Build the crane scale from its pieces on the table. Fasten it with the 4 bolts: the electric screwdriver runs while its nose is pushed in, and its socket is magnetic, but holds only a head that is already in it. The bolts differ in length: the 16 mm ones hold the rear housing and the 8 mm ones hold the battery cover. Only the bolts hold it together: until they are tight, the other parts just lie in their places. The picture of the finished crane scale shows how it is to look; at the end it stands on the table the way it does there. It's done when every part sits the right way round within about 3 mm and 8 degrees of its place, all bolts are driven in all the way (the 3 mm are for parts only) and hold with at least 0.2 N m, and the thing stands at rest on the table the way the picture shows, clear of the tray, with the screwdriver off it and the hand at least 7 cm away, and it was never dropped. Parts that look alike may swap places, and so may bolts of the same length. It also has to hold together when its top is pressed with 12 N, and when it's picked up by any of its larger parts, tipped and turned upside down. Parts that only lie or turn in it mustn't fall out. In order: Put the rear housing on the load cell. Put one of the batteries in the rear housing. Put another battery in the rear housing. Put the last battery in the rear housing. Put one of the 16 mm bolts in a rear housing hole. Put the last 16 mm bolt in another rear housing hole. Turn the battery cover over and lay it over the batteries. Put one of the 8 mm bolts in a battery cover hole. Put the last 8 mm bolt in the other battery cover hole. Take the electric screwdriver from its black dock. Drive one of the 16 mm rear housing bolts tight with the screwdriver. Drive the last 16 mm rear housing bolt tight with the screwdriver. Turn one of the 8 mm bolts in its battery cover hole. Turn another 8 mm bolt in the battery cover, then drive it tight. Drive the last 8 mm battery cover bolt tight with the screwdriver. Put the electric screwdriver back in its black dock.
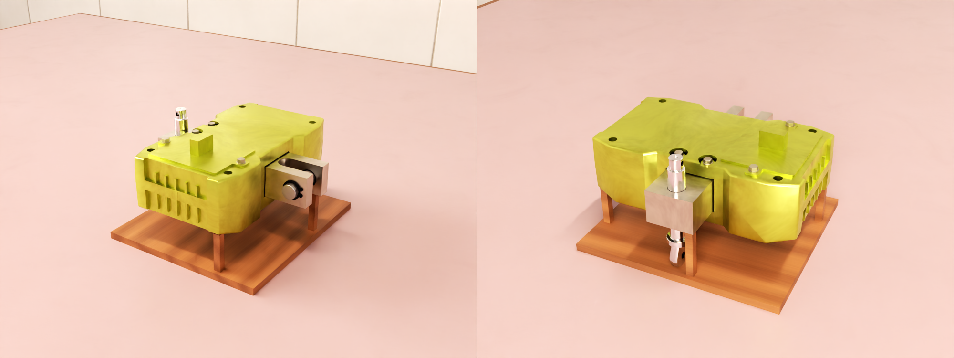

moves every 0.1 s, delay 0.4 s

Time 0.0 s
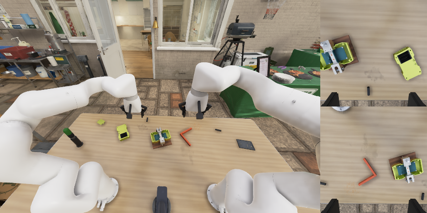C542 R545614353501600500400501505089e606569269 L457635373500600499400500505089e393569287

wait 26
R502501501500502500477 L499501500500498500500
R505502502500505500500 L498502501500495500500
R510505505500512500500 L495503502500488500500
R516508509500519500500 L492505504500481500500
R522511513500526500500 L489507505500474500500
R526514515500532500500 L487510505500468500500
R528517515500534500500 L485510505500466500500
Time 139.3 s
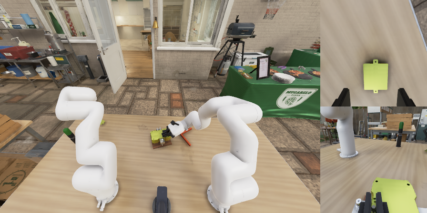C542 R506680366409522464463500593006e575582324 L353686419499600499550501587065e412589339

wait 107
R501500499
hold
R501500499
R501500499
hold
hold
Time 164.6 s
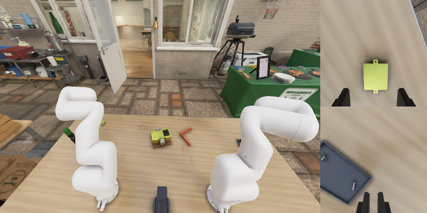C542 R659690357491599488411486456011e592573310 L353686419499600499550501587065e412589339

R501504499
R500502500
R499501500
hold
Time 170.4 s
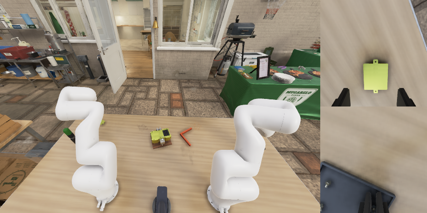C542 R666702357496599490404493472007e594579320 L353686419499600499550501587065e412589339

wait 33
R500497500
R500493500
R496487500500496500500
R491484500499491501500
R483481501497484503500
R475481501495477505500
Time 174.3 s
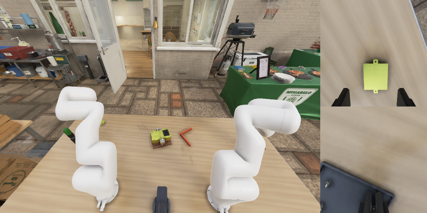C542 R666701357496599490404493472006e594579319 L353686419499600499550501587065e412589339

R469483503495471507500
R466484502495468508500
R465486502495467509500
R465487502495467510500
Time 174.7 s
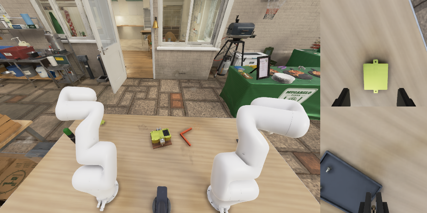C542 R660694357495599487411490456006e592575314 L353686419499600499550501587065e412589339

R466488501495468511500
R465487502496467512500
R466489502496468513500
R468490502496469513500
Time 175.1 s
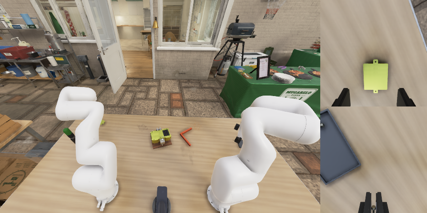C542 R646687358492597477442477422006e590571306 L353686419499600499550501587065e412589339

R466491502497469514500
R464491503497469515500
R463492502497469517500
R464494502497470517500
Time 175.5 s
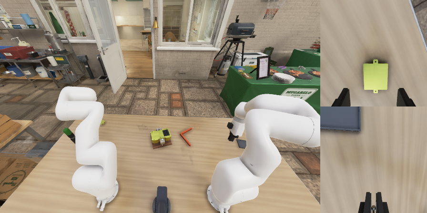C542 R632682358489594467490466407006e588569302 L353686419499600499550501587065e412589339

R465494502498471518500
R465494502498471518500
R465493501498471519500
R465493501498472520500
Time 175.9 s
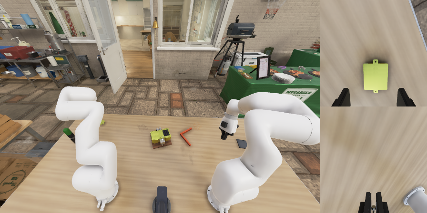C542 R617679359485589457540466415006e587569302 L353686419499600499550501587065e412589339

R466493501499473521500
R466494502499474521500
R467494502499474522500
R466494502499473523500
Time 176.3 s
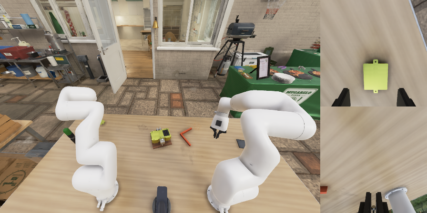C542 R602676360483583448579480442006e585570304 L353686419499600499550501587065e412589339

R468494502500475523500
R466495502500476524500
R466495501500477525500
R467495501501477525500
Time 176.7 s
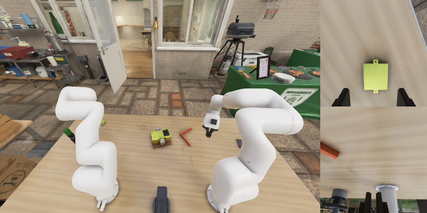C542 R587673360480576439597509479006e583572308 L353686419499600499550501587065e412589339

R467495501501478526500
R466494502501478527500
R467495502501479527500
R466496501501480528500
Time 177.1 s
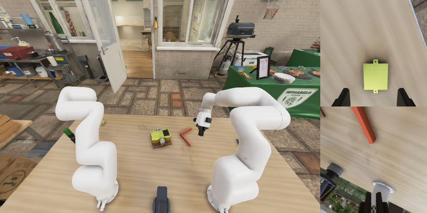C542 R572670361477569431589544514006e581574313 L353686419499600499550501587065e412589339

R466497501501481528500
R466497502502481529500e493512515
R465496502502482529500
R465497501502483530500
